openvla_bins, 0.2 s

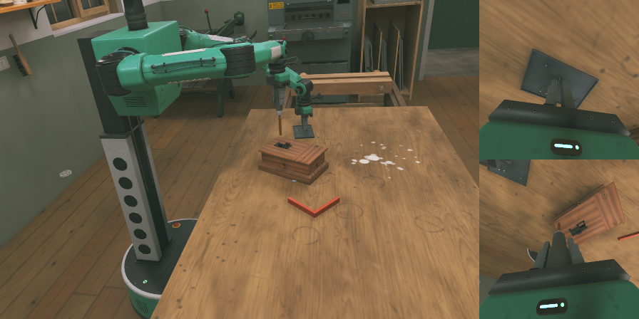R 163 -246 1528, 10 87 48, 47 39 -80, 35. L 327 -163 1854, 10 87 48, 20 46 -87, 8. Base. Camera 801, -10 -87 -48

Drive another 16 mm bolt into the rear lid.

128 128 128 128 128 128 59 128 128 128 128 128 128 21 128 128 128
